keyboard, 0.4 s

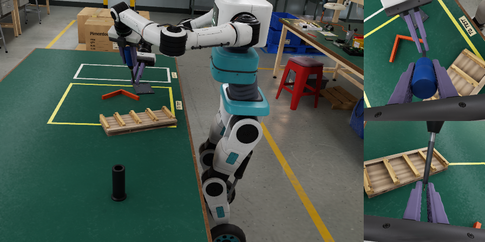R -178 599 1534, -14 55 -83, -99 0 17, 11. L -192 478 1455, 8 89 45, 95 7 -30, 35. Base. Camera 724, 3 46 89, 100 -7 0

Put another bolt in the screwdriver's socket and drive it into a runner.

R> d1 r3 w29 i6 q7 j7 x3 L> d11 r3 s41 k7 q7 l1 x35
